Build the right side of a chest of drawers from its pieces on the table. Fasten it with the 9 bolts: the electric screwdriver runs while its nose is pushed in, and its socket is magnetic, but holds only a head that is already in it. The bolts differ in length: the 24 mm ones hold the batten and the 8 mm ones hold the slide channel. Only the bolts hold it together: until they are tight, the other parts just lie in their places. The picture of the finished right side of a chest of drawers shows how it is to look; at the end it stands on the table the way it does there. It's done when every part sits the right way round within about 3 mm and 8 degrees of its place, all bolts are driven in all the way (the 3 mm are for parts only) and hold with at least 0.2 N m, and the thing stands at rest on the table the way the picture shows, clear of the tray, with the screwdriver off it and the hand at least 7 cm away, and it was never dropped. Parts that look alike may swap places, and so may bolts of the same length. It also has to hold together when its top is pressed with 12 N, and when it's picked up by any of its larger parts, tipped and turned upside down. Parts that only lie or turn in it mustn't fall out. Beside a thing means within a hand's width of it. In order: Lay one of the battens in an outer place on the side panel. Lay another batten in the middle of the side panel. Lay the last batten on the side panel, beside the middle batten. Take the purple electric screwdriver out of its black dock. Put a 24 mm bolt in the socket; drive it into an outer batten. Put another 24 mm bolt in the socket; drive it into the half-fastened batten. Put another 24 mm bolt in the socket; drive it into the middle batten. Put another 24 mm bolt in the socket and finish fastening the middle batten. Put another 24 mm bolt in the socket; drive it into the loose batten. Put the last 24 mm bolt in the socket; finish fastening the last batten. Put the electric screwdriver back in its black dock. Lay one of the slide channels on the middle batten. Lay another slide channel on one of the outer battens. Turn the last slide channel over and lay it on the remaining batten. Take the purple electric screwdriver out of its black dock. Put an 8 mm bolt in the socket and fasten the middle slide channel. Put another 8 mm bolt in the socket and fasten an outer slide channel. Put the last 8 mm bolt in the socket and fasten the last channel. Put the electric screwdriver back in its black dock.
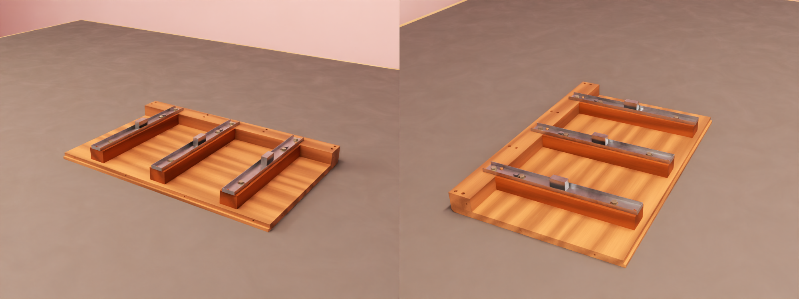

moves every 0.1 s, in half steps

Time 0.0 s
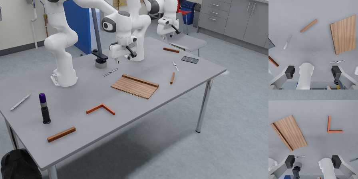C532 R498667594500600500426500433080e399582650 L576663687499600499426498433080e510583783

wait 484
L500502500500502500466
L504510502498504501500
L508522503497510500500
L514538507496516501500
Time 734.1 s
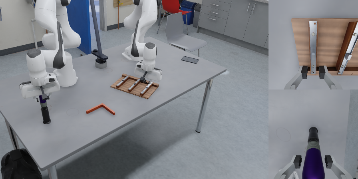C532 R387706538499600501413500451043e390585630 L542729634499600502411498545024e536602722

R500500500500500500460
R500500500500500500464
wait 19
L503500503500500500486
L509500511500496500500
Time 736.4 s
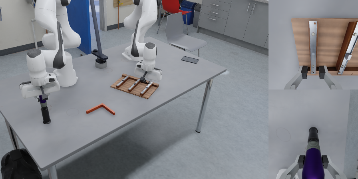C532 R387706538499600501413499451036e390585630 L542729634499600502411498545023e536602722

L518500524500492500500
L531502542500486500500
L543502558498480501500
L555502576498474501500
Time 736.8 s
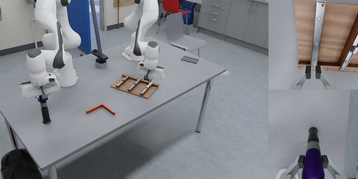C532 R387706538499600501413499451036e390585630 L548730642499600501407498536010e537599726

L563500585500470500500
L566502588500468500500
L566504588500468500500
L565506587500470500500
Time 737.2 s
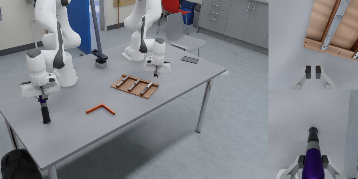C532 R387706538499600501413499451035e390585630 L561730660498600500401498514010e539594734

L566506586503470500500
R500500500 L567504587503470500500
L569500589500470500500
L570500590500468500500
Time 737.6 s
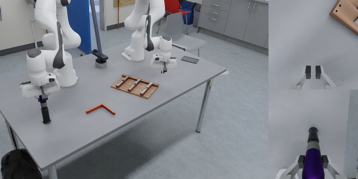C532 R387706538499600501413499451035e390585630 L575731679498600499400498493010e542591742

L571500592502468499500
L570502590502468499500
L569502589500468500500
L569502589500468500500
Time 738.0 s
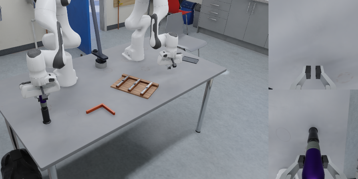C532 R387706538499600501413499451035e390585630 L590731698498600499405498469010e545589748

L569500589500468500500
L566502588503468500500
L566502588502468499500
L566504591500468500500
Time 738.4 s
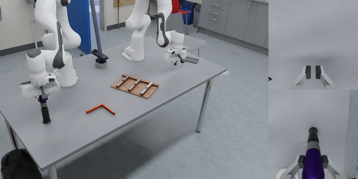C532 R387706538499600501413499451035e390585630 L602731714498600499413498451010e549588753

L565506594500468500500
L565504597500468500500
L565502597502468499500
L565502594502468499500
